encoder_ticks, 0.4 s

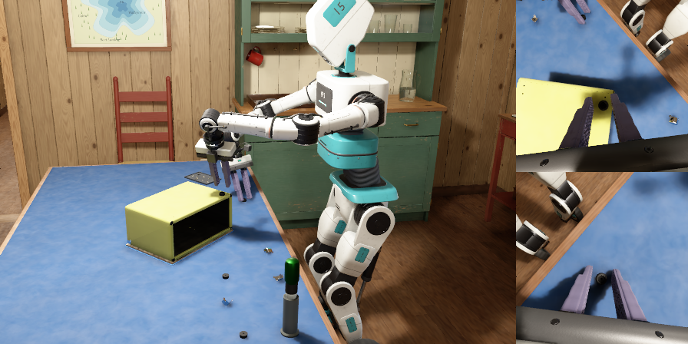R joints 62 30 -81 83 88 -74 109, 441 -68 20, -19 32 -93, 87 50 -1, 34. L joints 86 32 -80 54 104 -96 83, 564 215 194, -17 -32 -93, -87 50 -1, 31. Torso joints 372. Base. Camera 752 1935 829, -17 -93 -33, -98 18 1
2757,2385,1123,2994,3048,1203,3287,34,3021,2409,1135,2658,3228,951,2995,31,372,0,0,2048

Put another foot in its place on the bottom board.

2755,2384,1123,2989,3047,1206,3283,29,3021,2409,1135,2658,3228,950,2994,31,372,0,0,2048
